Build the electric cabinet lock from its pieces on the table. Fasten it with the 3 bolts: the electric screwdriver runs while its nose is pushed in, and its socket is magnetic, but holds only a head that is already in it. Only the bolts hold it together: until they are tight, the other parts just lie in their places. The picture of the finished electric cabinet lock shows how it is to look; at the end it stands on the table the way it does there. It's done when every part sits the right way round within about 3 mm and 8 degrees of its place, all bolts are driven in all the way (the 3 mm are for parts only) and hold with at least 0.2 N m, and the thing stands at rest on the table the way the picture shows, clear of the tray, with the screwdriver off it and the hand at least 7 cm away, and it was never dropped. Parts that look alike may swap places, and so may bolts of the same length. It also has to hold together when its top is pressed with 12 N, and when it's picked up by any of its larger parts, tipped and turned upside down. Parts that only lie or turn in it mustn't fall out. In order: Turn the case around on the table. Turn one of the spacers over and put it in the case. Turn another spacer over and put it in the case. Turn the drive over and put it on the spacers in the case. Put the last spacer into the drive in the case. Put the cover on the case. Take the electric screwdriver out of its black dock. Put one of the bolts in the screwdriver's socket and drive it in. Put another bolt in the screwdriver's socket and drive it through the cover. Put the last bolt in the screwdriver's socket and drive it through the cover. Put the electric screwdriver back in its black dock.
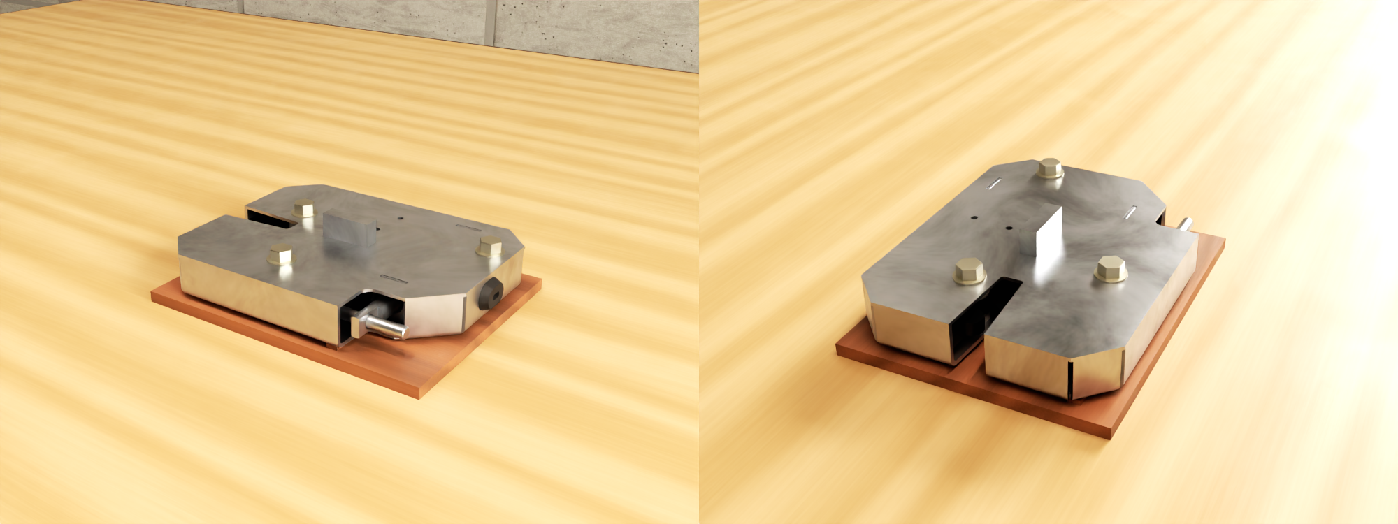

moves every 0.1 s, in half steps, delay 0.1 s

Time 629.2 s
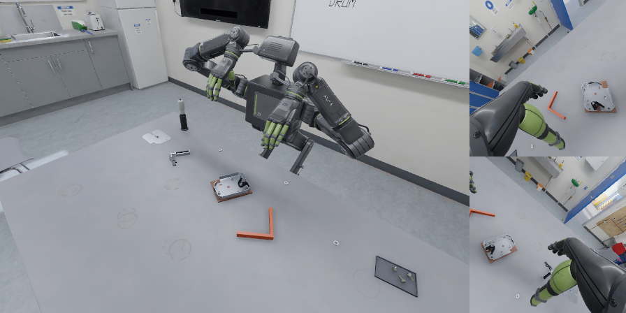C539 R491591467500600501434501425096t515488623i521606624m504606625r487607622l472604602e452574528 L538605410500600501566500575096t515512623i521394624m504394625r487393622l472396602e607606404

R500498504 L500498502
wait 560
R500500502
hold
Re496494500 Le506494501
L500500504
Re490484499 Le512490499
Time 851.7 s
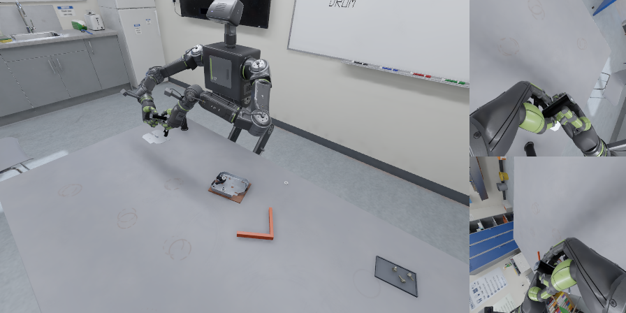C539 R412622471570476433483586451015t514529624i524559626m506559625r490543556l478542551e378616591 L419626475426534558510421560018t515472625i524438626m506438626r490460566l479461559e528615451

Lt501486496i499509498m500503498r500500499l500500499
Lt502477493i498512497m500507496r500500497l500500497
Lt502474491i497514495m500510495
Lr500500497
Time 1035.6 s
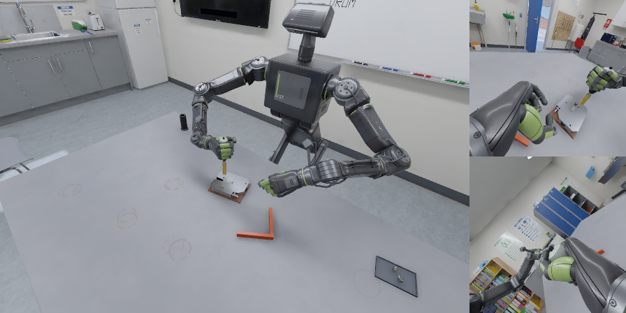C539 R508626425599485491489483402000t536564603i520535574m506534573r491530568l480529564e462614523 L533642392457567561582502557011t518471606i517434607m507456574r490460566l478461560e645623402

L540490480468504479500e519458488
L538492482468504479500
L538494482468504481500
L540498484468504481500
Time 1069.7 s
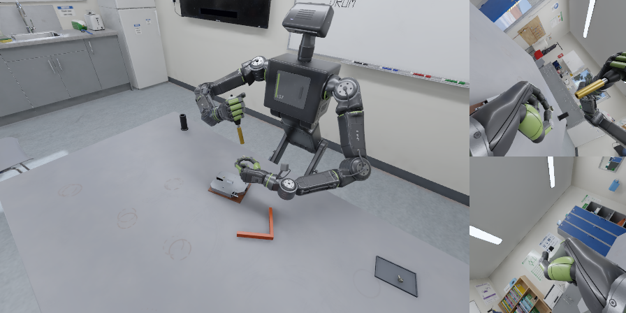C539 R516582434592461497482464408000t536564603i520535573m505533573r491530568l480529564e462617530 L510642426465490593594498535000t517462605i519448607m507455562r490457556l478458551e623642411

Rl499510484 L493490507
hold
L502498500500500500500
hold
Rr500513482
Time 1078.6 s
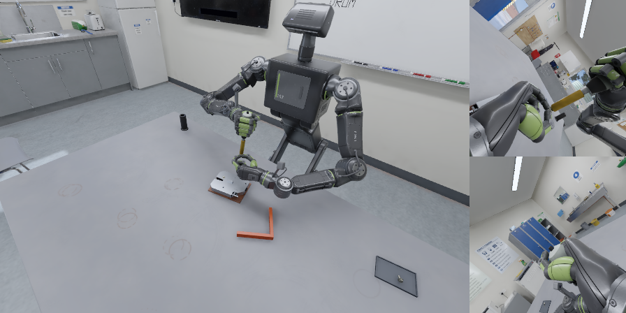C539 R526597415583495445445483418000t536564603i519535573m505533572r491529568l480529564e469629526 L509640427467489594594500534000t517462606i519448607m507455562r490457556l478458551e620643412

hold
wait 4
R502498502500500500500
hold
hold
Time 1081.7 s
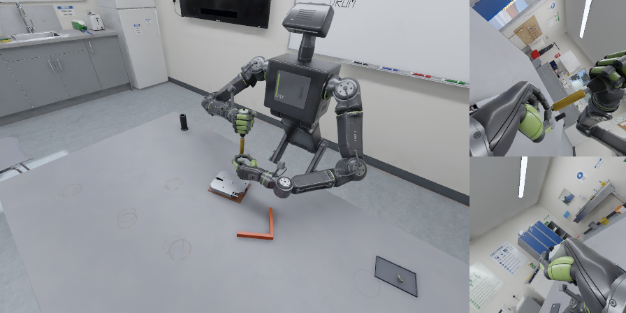C539 R524594419585484449447480418000t536564603i519535573m506533573r491529568l480529564e471632530 L509640427467489594594500534000t518462606i519448607m507455562r490457556l478458551e620643412

R497498508496498498500t497510493
R497500506
R500504502
R502504500
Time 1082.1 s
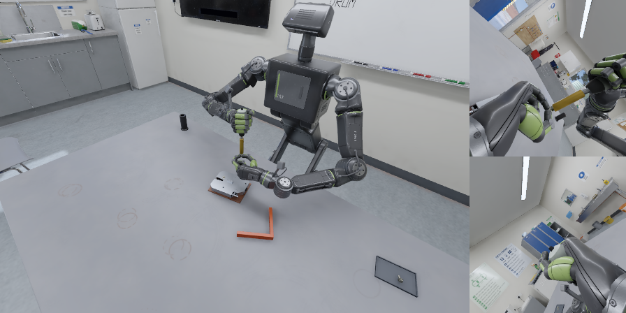C539 R522594420585480451448479417000t536564602i519535573m506533573r491529568l480529564e471633532 L508640427467489594594500534000t518462606i519448607m507455562r490457556l478458551e620643412

R504504500
hold
Ri502507478
hold
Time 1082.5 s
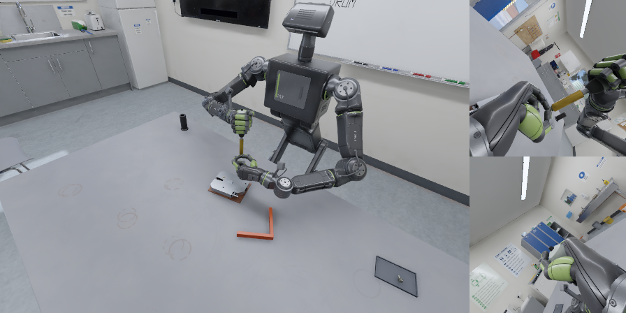C539 R522595420585481451448479417000t536564602i519535573m506533573r491530568l480529564e471633532 L509641427467489594594499534000t518462606i519448607m507455562r490457556l478458551e620643412

Rt498509495
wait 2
Lt502492496
Rt497510494
hold
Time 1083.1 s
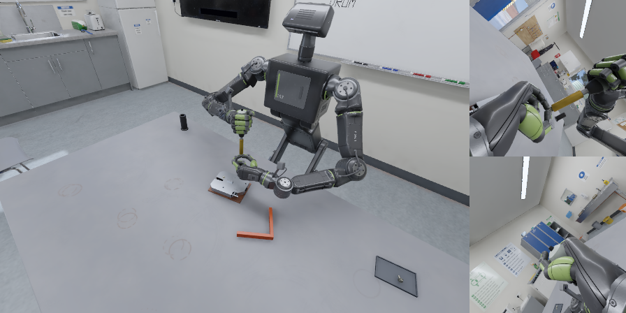C539 R523595420585481451448479417000t537564603i520535573m506533573r491529568l480529564e471632532 L509640427467489594594500534000t517462606i519448607m507455562r490457556l478458551e620643412

hold
hold
Rm499508482
hold
hold
Ri501507479
hold
hold
Rl498510485
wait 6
Rl499510484
Rm500508482
R502496502498500498500
R502492502496502496500
R500490504496504496500
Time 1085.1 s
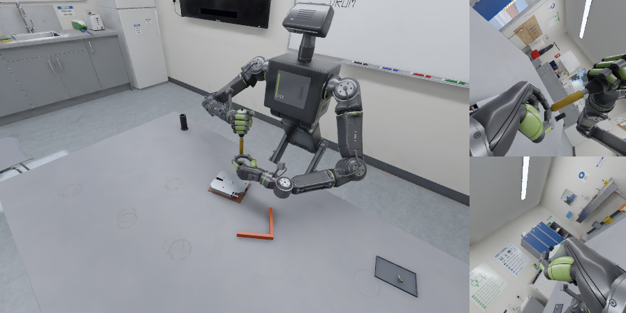C539 R522595420585481451447479418000t536564603i520535573m505533573r491530568l480530564e471633532 L508640427467488594594500534000t517462606i519448607m507455562r490457556l478458551e620643412

R499488506496504496500
R497488508494504495500
R491492509494504495500
R489496509496504496500
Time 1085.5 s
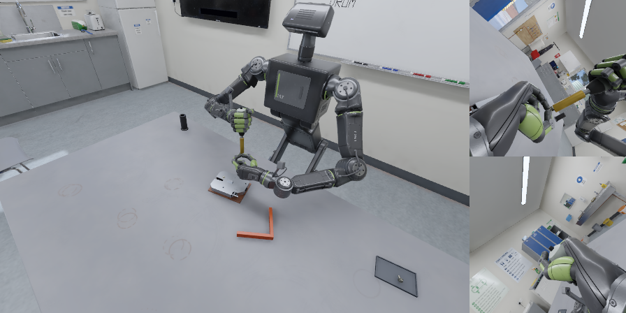C539 R521593421582476449444479420000t536564603i520535573m505533573r491530568l480530564e474637532 L508640427467489594594500534000t518462606i519448607m507455562r490457556l478458551e620643412

R489498509496504496500
R493500507l498509484
R500500504498502500500r500513483
R502502502
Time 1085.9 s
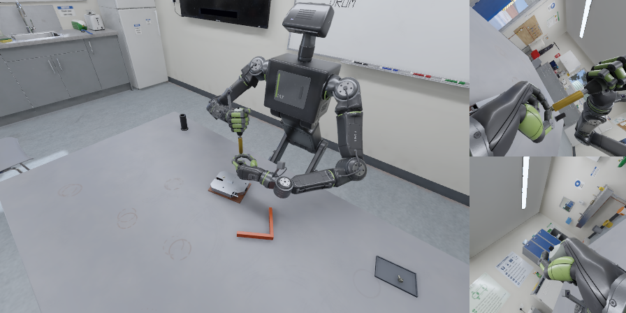C539 R519593422580473447442479422000t536564603i520535573m505533573r491529568l479529564e477640534 L508640427467489594594500534000t518462606i519448607m507455562r490457556l478458551e620643412

Rt498510493
R502500500
hold
Rl499510484
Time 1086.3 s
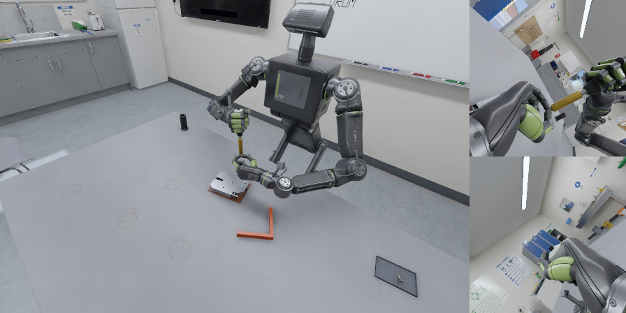C539 R519594422580472447441478422000t537564602i520535573m505533573r491530568l479529564e477641534 L509640427467489594594500534000t518462606i519448607m507455562r490457556l478458551e620643412

hold
Lt501491496
hold
Rt497510494
Li503511492
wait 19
Rl498509483
hold
hold
hold
Rl499510484
hold
hold
hold
hold
hold
hold
hold
hold
hold
hold
hold
hold
hold
hold
hold
hold
R502498502 Lt500494497i502508495
Lt500498499i500502498
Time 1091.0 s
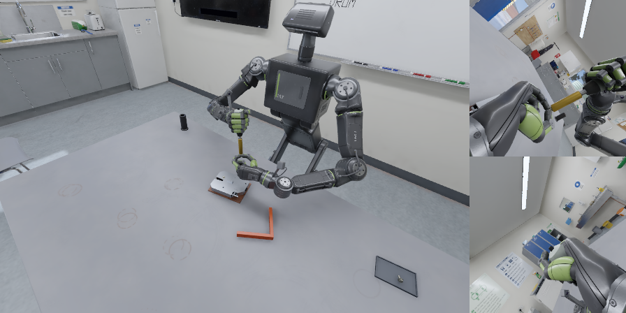C539 R519594422580472447441478422000t536564602i520535573m505533572r491530568l480529564e478641534 L509640427467489594594500534000t518462606i519448607m507455562r490457556l478458551e620643412

L502498498t500501500i500499500
L505500490t500504501i499497500
L510504479t500506501i499493500m500500501
R502498500500500500500 L517506470t499511500i498488500m500501505r500501502l500501501
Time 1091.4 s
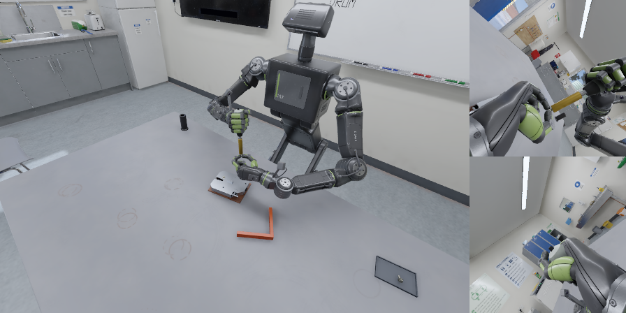C539 R519594422580472447441478422000t536564602i520535573m505533572r491530568l480529564e478641534 L509640426467489594594500534000t518464606i519447607m507455562r490457556l478458551e620643411

R498498496 L522506464498500500500t500506501m500502507r500502506l501502505
R482496478502494502500 L530498461488498495500t500503500i499494501m500502508r500501504l500502504e519492492
R464496456506486505500 L538488460477498492500t500499500m499500506r501503504l501502506
R450510439507482507500 L548482459471498489500m499499504r500501505
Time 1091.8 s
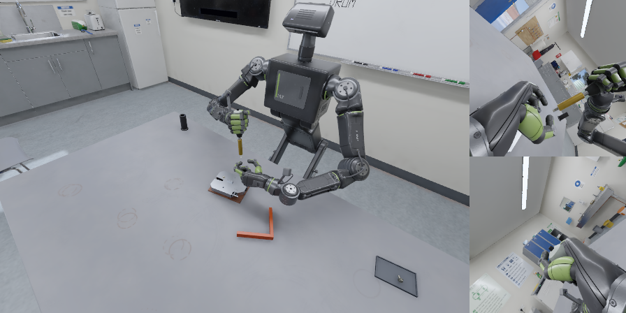C539 R518594420581472449443479421000t536564602i520535573m505533572r491530568l480529564e476638533 L514642418466493594594499534011t517472607i518435607m507457569r490459560l478460554e622642410

R446532436507480509500 L553478455469498487500m500499503l501501504
R460562458509478511500e470434457 L557478454467498485500m500500502
R481586486509476509500 L557478454467498485500r500500502
R496596502509476509500 L555478455467498487500
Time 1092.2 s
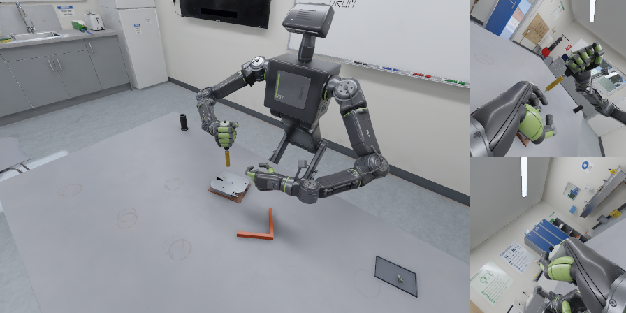C539 R508602408589479460456480412000t536564602i519535573m505533572r491530568l480529564e465620522 L525639408465518592593498536011t517471606i517435608m506457574r490460565l479461559e634631403

R500590504507480509500 L555478455465498486500e542440478
R500568502505486507500 L553482455465498486500
R500546502504490504500 L553482453467498487500
R502528500t498509494 L553482455467498487500
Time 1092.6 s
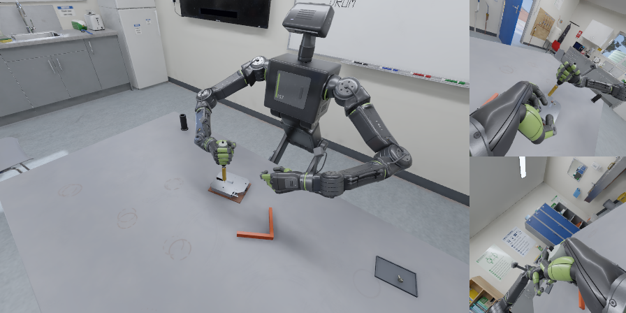C539 R507622408595485473471483406000t536564602i519535573m505533572r491529568l480529564e466620517 L537636398466544583592497539011t517471606i517435608m506457574r490460566l479461559e644619399

R502518500502498502500 L553480457467498485500
R502508502502500502500 L550480459467498485500
L548482459467498487500
L551482457467498487500
